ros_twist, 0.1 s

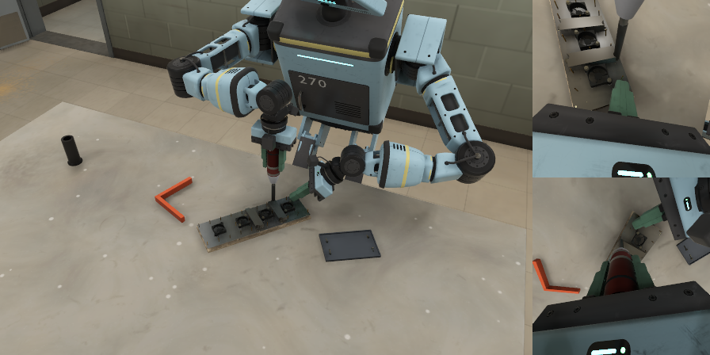R 457 -34 159, 1 0 -100, -2 100 0, 36. L 421 19 30, 27 -69 -67, -93 -36 -1, 0. Base. Camera 1352 357 921, -70 -32 -64, -42 91 0

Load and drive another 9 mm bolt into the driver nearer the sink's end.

right_twist: {linear: {x: 0.002, y: -0.005, z: -0.006}, angular: {x: 0.00, y: 0.00, z: 0.00}}
right_gripper: {position: 0.027}
left_twist: {linear: {x: 0.000, y: 0.000, z: 0.000}, angular: {x: 0.00, y: 0.00, z: 0.00}}
left_gripper: {position: 0.000}
cmd_vel: {linear: {x: 0.000, y: 0.000}, angular: {z: 0.00}}
